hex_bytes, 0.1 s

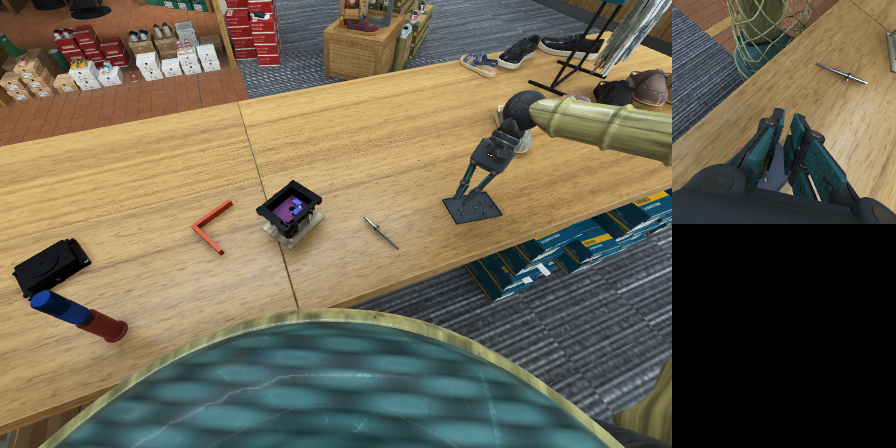R 342 558 499, -39 84 -38, -72 -2 70, 12. Base. Camera 654, 0 81 59, 100 0 0

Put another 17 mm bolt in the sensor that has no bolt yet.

7387397B186A890787E4C800800800
